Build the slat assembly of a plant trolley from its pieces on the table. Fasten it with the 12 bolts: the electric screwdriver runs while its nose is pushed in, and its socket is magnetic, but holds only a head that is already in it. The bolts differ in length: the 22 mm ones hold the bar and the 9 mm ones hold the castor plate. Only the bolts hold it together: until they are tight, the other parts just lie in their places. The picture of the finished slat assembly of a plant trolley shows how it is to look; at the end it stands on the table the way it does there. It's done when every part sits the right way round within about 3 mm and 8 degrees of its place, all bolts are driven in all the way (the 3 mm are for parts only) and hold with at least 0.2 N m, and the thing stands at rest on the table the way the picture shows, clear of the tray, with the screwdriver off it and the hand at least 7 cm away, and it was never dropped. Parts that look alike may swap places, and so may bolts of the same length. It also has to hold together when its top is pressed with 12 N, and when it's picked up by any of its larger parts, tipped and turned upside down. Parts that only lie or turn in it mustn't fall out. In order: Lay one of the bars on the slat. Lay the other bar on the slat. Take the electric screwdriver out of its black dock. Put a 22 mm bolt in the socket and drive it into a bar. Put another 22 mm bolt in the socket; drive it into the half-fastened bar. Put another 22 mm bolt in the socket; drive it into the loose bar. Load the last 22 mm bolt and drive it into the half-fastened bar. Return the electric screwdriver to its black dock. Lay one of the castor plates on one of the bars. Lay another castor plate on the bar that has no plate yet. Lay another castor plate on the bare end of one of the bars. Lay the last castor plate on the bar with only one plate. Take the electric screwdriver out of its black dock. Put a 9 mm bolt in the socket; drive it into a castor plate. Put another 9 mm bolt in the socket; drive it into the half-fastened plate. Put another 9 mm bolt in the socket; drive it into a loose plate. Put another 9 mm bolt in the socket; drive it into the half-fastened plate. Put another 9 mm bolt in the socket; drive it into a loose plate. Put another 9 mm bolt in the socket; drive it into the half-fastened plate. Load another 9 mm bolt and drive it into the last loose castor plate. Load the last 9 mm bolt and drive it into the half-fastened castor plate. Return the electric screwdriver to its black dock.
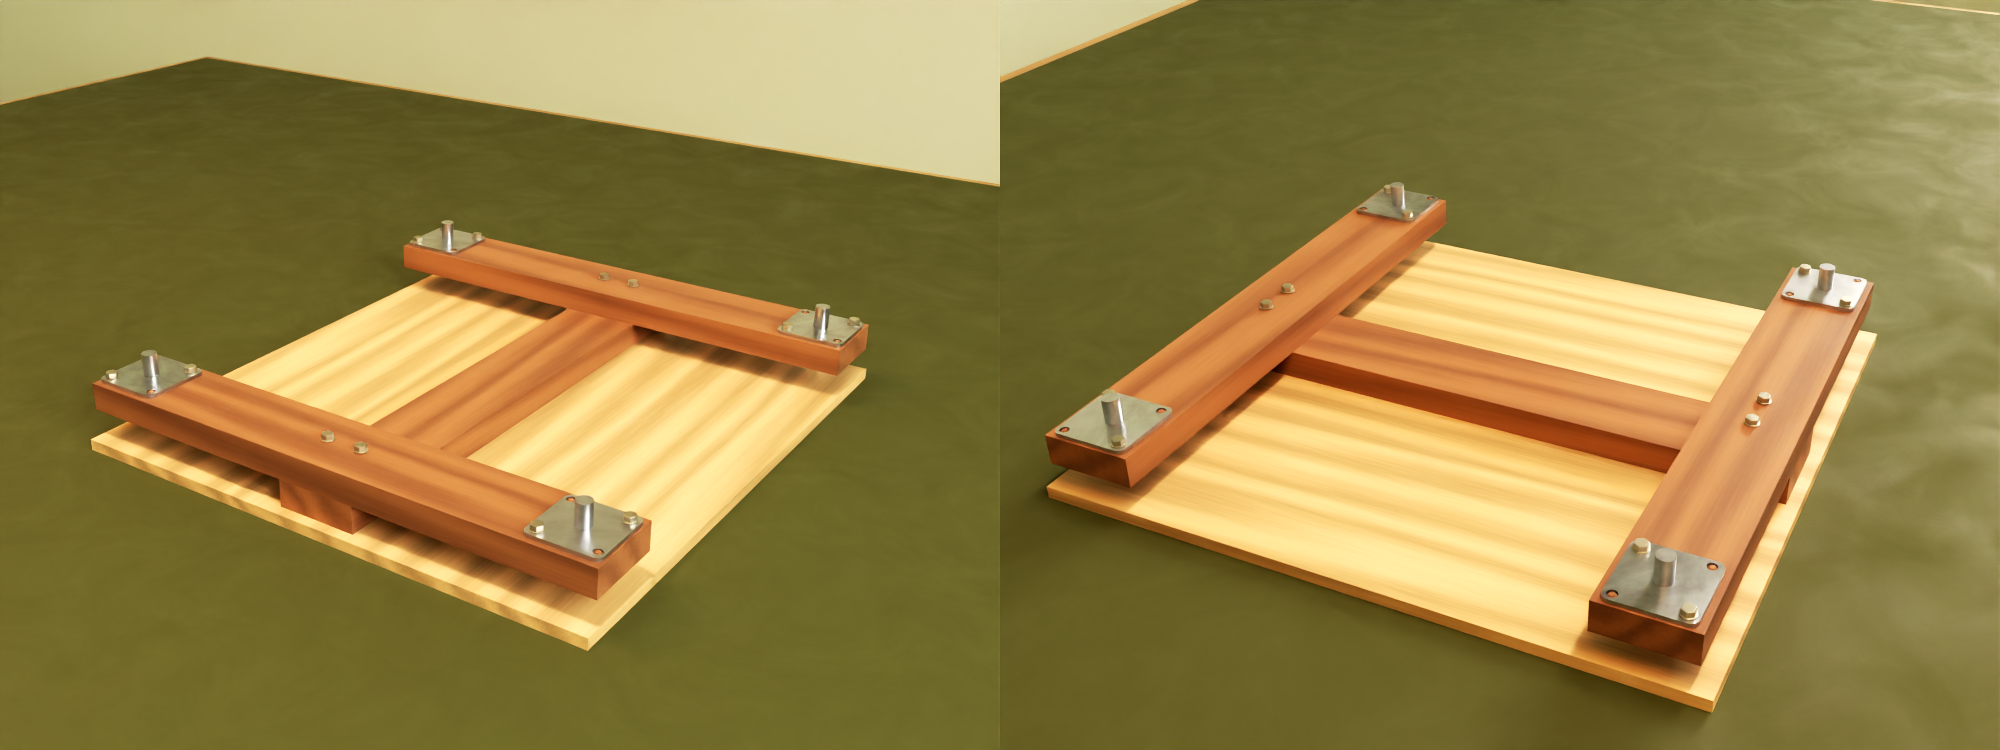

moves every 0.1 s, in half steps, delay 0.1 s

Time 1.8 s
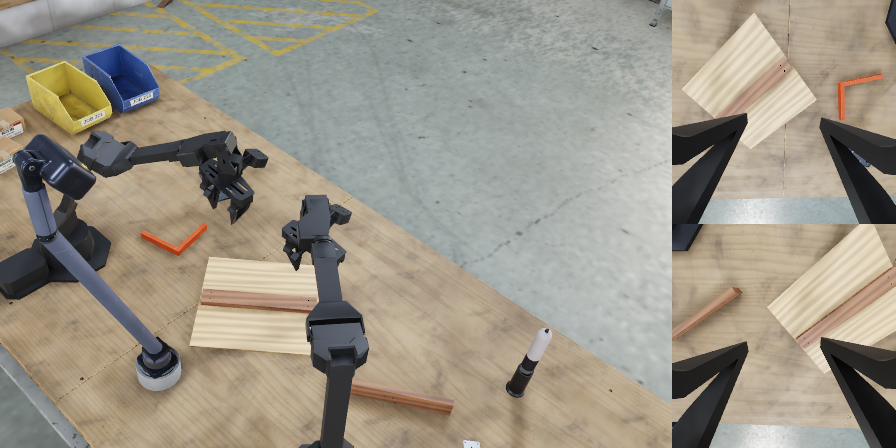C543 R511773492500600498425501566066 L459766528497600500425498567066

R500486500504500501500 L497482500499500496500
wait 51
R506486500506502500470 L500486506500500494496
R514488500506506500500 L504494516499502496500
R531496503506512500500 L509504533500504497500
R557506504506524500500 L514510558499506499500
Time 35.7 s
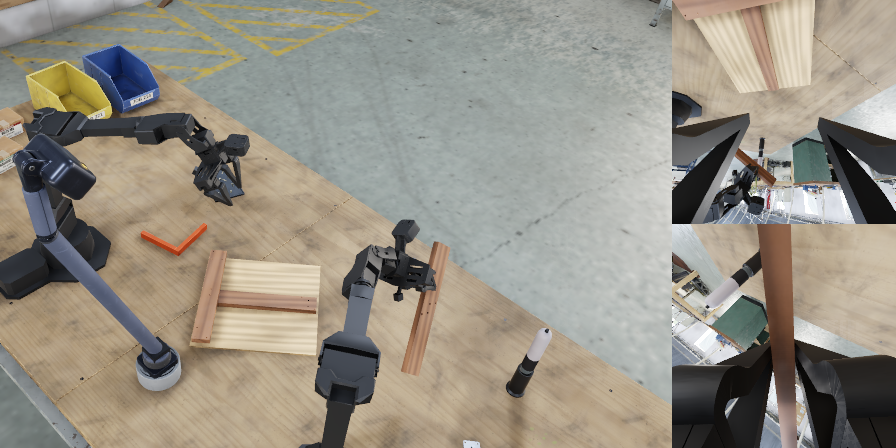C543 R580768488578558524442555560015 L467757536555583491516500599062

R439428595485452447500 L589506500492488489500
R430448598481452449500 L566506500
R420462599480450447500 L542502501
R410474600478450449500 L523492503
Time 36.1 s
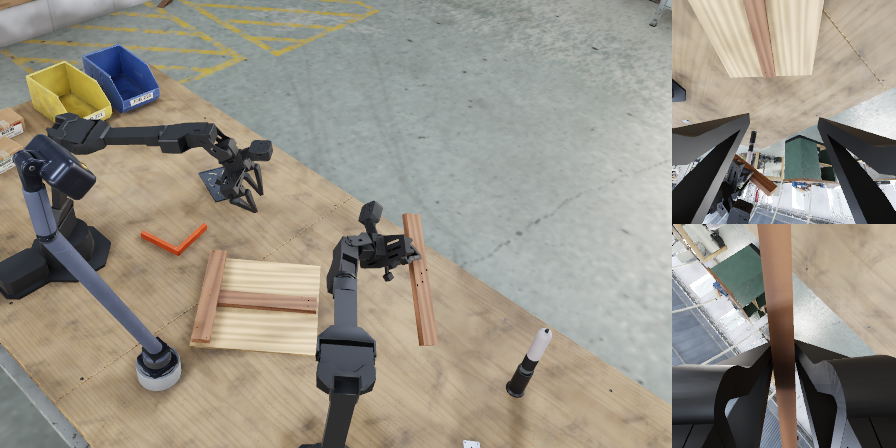C543 R571760502583539539446576538015 L480761536557582492510503599062

R399482600481450449500 L513484504
R389486598481450449500 L507476504
R378486595483450450500 L503470503
R372488590484450449500 L501468501499500493500
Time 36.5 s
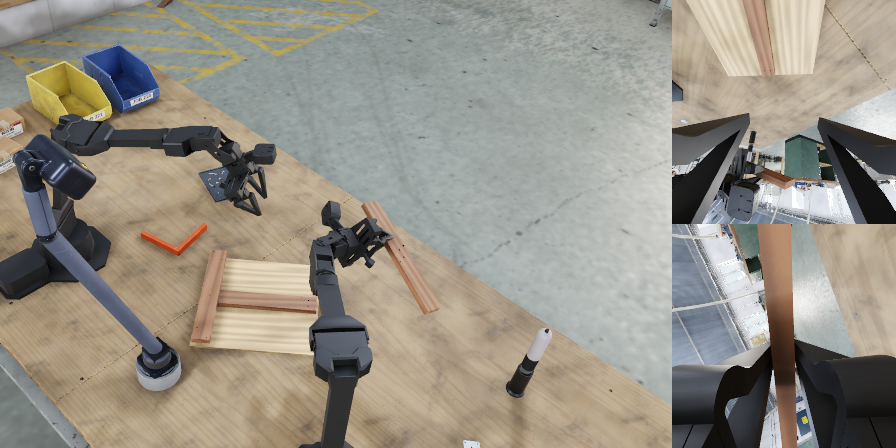C543 R555762518579524557462592513015 L481763536557582492510503599062

R367490584485450450500
R361496572487452452500
R355498562490454452500
R352502551491454453500
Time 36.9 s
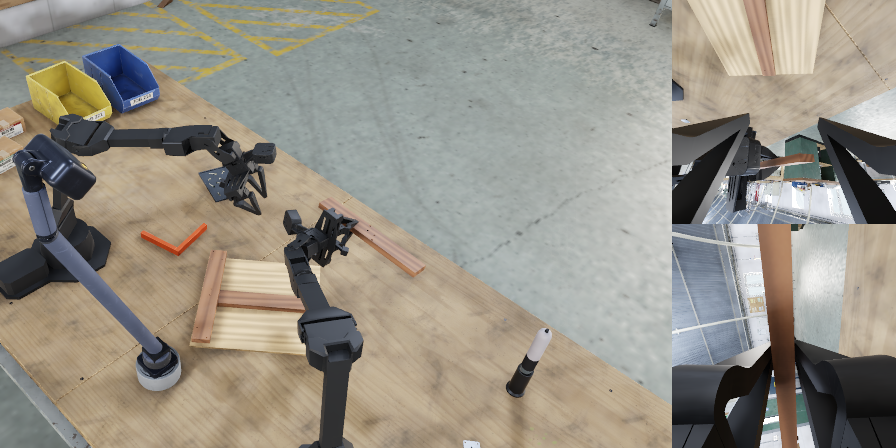C543 R532766531564512576490599493015 L481762536557582491510503599062

R351502544492454455500
R351504535494454456500
R351508530494456456500
R348512524497456456500
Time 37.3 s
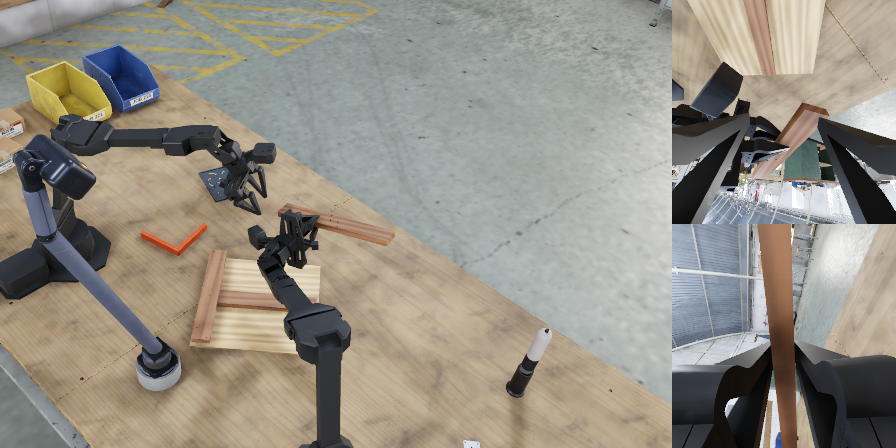C543 R512770537548506588513598487015 L481762536557582491510503599062

R347518520497456456500
R356514511499458459500
R370510503501462463500
R394500499503470472500
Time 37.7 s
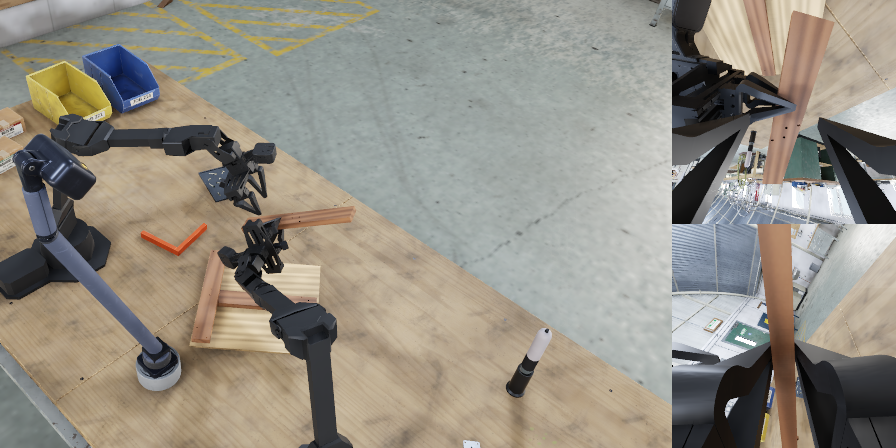C543 R487778539525502597541590488015 L481762536557582491510503599062

R418494501505476479500
R445486503504484487500
hold
R483472503
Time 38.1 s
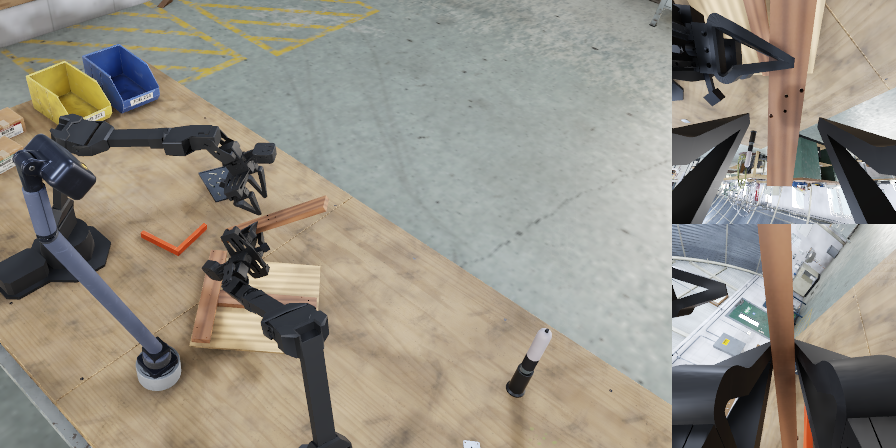C543 R477782539515502599550586491015 L481762536557582491510503599062

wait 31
R497466500 L503476503
R501464499507500502500 L507482504
R504462499508500503500 L513488504
L521494505
